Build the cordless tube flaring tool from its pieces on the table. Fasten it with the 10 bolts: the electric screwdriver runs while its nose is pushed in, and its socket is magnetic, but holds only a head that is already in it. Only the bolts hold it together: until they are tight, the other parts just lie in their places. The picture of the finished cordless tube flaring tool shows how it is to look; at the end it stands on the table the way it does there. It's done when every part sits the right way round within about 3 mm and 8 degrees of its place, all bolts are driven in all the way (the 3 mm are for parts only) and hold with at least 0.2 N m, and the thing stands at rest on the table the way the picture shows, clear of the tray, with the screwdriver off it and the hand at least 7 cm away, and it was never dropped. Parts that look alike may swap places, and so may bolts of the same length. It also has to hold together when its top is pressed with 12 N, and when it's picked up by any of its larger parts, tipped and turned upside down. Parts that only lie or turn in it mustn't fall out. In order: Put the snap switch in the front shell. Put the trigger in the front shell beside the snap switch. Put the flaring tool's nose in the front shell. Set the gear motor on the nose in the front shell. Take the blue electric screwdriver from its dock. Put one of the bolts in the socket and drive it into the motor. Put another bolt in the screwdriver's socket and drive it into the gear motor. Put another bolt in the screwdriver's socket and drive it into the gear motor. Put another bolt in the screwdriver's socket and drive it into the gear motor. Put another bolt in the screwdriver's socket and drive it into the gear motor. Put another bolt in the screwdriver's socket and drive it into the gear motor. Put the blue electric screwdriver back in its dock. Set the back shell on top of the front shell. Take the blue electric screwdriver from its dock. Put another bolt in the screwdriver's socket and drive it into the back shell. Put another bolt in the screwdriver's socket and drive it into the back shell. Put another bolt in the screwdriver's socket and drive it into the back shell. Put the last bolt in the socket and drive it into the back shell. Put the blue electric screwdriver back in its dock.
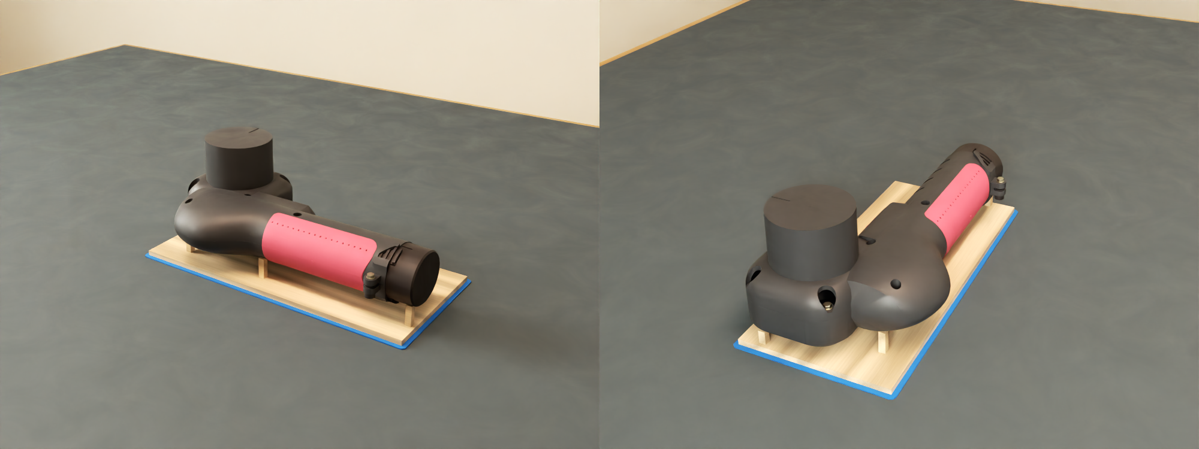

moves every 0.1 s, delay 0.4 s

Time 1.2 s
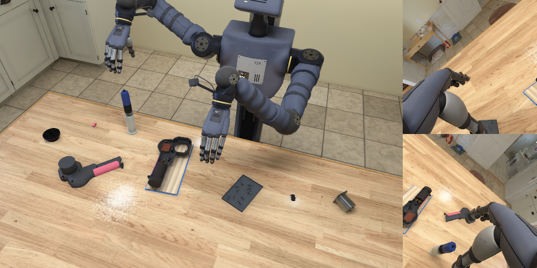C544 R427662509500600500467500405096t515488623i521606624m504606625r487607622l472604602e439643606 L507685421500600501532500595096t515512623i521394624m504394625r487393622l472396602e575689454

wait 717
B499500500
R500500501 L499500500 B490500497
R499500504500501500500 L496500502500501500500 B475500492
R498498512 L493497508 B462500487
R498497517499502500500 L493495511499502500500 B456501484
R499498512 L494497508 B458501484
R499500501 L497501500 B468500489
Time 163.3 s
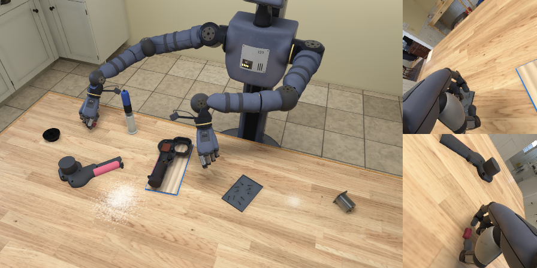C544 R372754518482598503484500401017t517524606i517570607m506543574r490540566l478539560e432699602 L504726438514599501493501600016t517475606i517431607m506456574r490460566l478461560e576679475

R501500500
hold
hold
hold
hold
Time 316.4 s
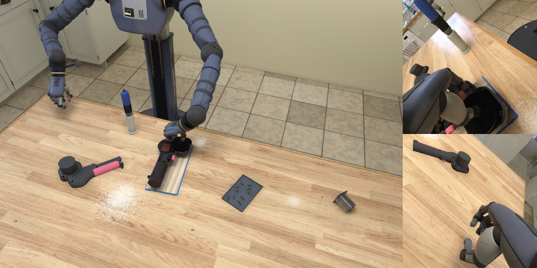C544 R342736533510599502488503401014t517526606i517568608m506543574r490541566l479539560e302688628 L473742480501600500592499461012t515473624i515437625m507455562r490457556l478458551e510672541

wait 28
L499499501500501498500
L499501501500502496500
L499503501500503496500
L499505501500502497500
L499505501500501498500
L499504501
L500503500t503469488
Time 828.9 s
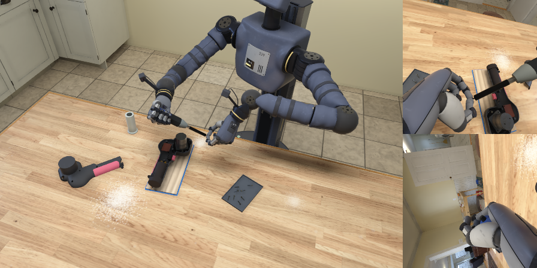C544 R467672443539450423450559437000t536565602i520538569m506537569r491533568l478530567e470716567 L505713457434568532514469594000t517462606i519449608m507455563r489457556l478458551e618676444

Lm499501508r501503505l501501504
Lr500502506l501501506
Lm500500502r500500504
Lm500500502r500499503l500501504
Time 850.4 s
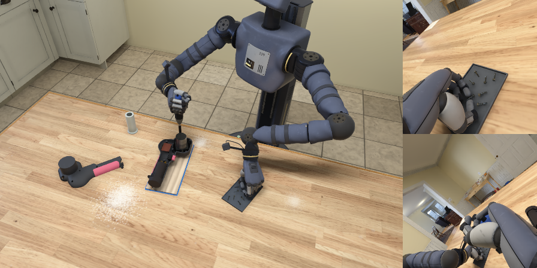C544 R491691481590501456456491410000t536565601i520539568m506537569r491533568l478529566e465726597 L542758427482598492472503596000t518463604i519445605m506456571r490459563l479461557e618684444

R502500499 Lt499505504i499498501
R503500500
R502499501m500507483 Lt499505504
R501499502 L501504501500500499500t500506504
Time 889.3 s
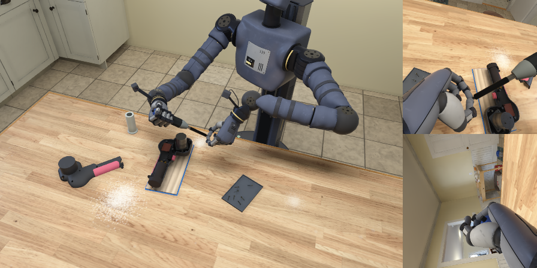C544 R471669446555433450469539413000t536565602i520539568m505537569r491532568l479529565e479720561 L505714458433567533514468594000t518461606i519449608m507455563r490457556l478459551e618677444

L500499500507505501500
L500499500
L500499501498498500500
L500500502494495499500
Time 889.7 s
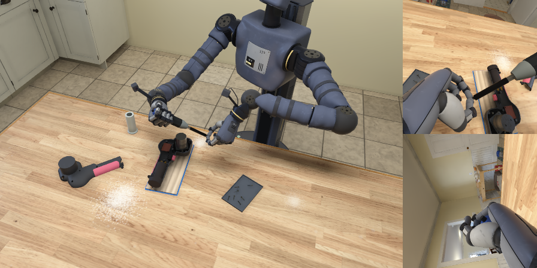C544 R471668446555433450469539413000t536565602i520539568m506537569r491532568l479529565e479720561 L505713457433568531513470594000t518461606i519449608m507455563r490457556l478459551e618677444

Rm500507484 L499500502
L499501501502502500500
L500501499507505500500
hold
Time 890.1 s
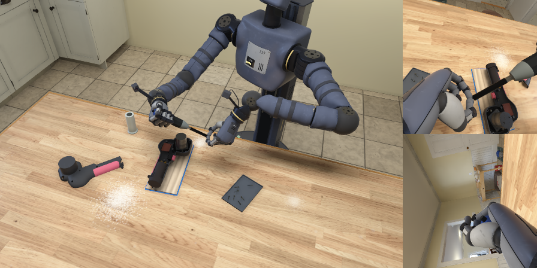C544 R471669445555433450469539413000t536565602i520539568m506537569r491532568l479529565e479720561 L505713457433567533514469594000t518461606i519449608m507455563r490457556l478459551e619677444

Rr499507479 L500499500498499500500
Ri500506485 L500498501496497500500
hold
L500499501499500500500
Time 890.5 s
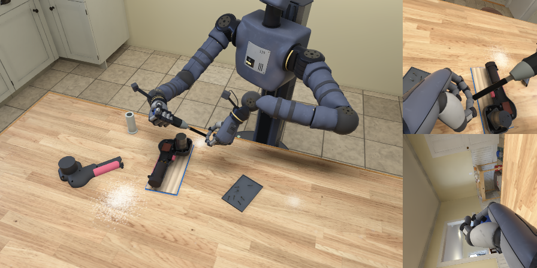C544 R471669446556434450469539413000t536565602i520539568m506537569r491532568l479529565e479720561 L505713458434565537517465592000t518461606i519449608m507455563r490457556l478459551e619677444

hold
Rm499507483
hold
Lt503485489
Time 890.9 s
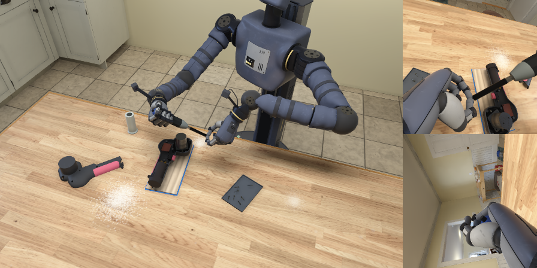C544 R471668446555433450469539413000t536565602i520539568m506537569r491532568l479529565e479720561 L505713458433567533515468594000t518461606i519449608m507455563r490457556l478459551e618677444

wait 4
Rm500507483
hold
hold
hold
L501501500
L503502500
L505503501
L506503501
Rm501507484 L504503500
hold
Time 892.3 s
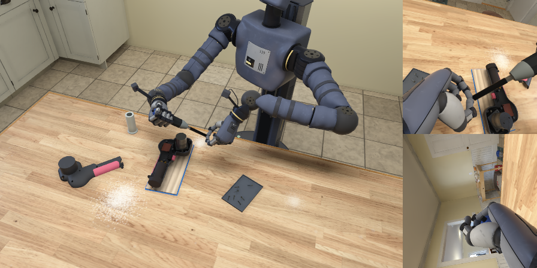C544 R471669446555434450469539413000t536565602i520539568m505537569r491532568l479529565e479720561 L505713458433567533515468594000t518461606i519449608m507455563r490457556l478459551e618677444

hold
hold
Rl500511485 L501499501
hold
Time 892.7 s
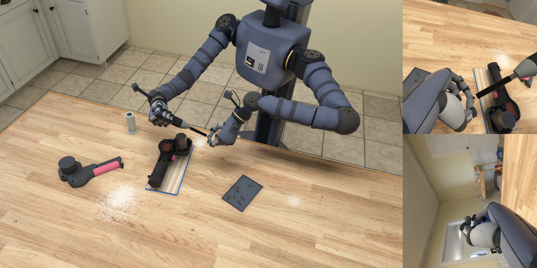C544 R471669446555433450469539413000t536565602i520539568m506537569r491532568l479529565e479720561 L507714457434567533515468594000t518461606i519449608m507455563r490457556l478459551e620677444

hold
Rm500507484
hold
hold
hold
Rl499511484
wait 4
Rm499507483
hold
hold
hold
Ri501507485
hold
Li502511494
Rm500507483
hold
hold
Ri500507485
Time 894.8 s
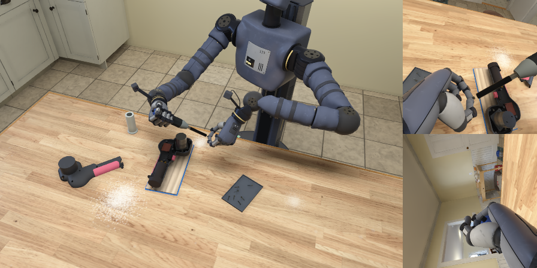C544 R471669446555433450469539413000t536565602i521539568m505537569r491532568l479529565e479720561 L507714458434567533515468594000t518461606i519449608m507455563r490457556l478459551e620677444

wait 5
Rm501507484
hold
hold
hold
Ri499507486
hold
Rm500507484
hold
hold
L499499500
L498498500501500500500
L498497500
Ri500506485 L498497501
L498498501
L498499500
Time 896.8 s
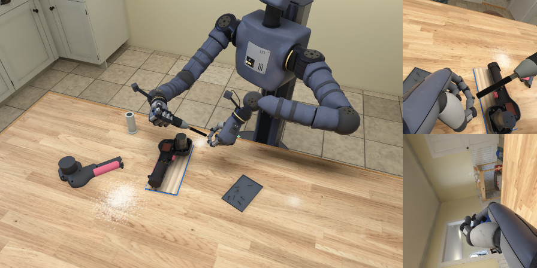C544 R471669446555433450469539413000t536565602i520539568m506537569r491532568l479529565e479720561 L507714458434567533515468594000t518461606i519449608m507455563r490457556l478459551e620677444

Rm499507483 L499499500498499500500
Rl499510484 L500499500496498500500
L501499500500501500500
L501499501507505501500e507496501
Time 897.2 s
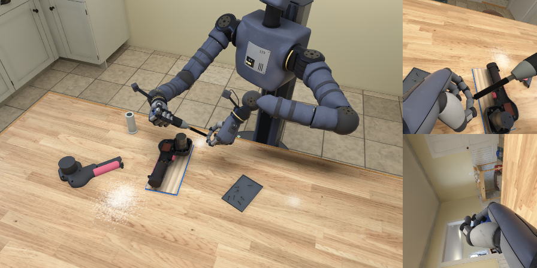C544 R471668446555433450469539413000t536565602i520539568m506537569r491532568l479529565e479720561 L506713458434567534515467593000t518461606i519449608m507455563r490457556l478459551e619677444

L501499501505503501500
L500499501497497500500
Rm500507483 L499499502494496499500
L499500501496498499500
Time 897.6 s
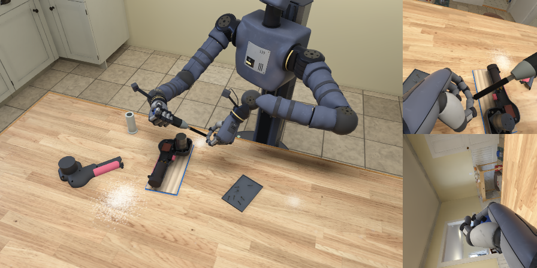C544 R471668446555433450469539413000t536565602i520539568m505537569r491532568l478529565e479720561 L505713457434567533515469594000t518461606i519449608m507455563r490457556l478459551e618677444

L500501500502502500500
L500502499508505501500
Rl500511484 L500501499505503500500
L500499500498498500500t502485489
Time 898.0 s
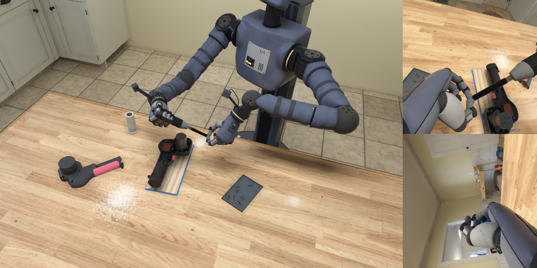C544 R471669446555433450469539413000t536565602i520539568m505537569r491532568l478528565e479720561 L505713458433567532514470594000t518461606i519449608m507455563r490457556l478459551e618676444

L500498502496497500500
hold
L500500500499500500500
Rm501507484 L500500500
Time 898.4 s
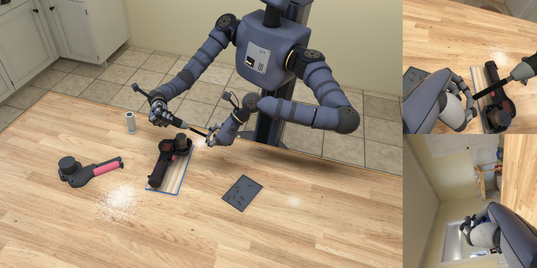C544 R471669445555434450469539413000t536565602i520539568m505537569r491532568l479529565e479720561 L505713457434565538517465592000t518461606i519449608m507455563r490457556l478459551e619676444

Ri501506485
hold
hold
hold
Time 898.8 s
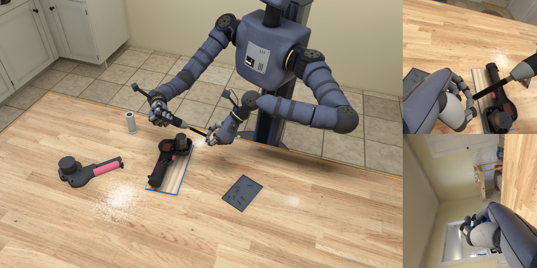C544 R471669446555433450469539413000t536565602i520539568m505537569r491532568l479529565e479720561 L505713458434566534515467593000t518461606i519449608m507455563r490457556l478459551e618676444

hold
Ri500506485
Rm500507483
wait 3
Ri499507485 Li502510494
L500501501t501493495i501505497
Rm499507484 Lt500501500i500501500
Lt500502500i500499500
Lt500503500i500497501
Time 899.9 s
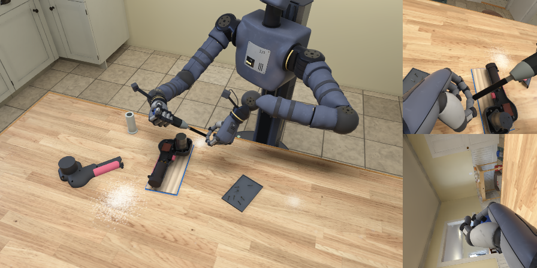C544 R471669446556434450469539413000t536565602i520539568m506537569r491532568l479529565e479720561 L505713458434566534515468593000t518461606i519449608m507455563r490457556l478459551e618676444

Lt500504500i499495500
Lt500507500i499490500m500501503r500501502l500501502
Lt500504500i499492499m500501506r500503504l500501503
Ri500506485 Lt500501500r500502506l501503504
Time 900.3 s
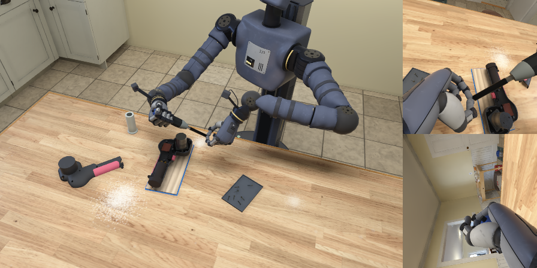C544 R471669446556434450469539413000t536565602i520539568m505537569r491532568l479529565e479720561 L505713458434566534515468593000t518462606i519449608m507455563r490457556l478459551e618676444

Rm500507483 Li500499499m500500506r500501504l501501505
Lm500500506r500500502
Li500501500r500500502l500500503
hold
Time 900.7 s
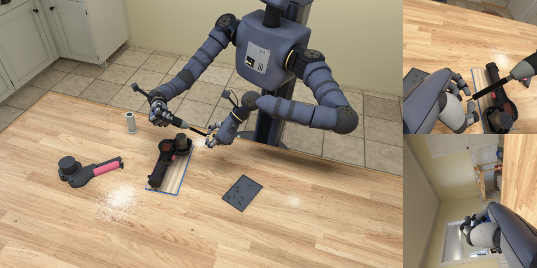C544 R471668446555433450469539413000t536565602i520539568m505537569r491532568l479529565e479720561 L505714458434567534515468593005t518468606i518439608m507456567r490459559l478460553e618676444

Lr500500502l500500502
Lr500500502
Lr500500502
Lr500500502
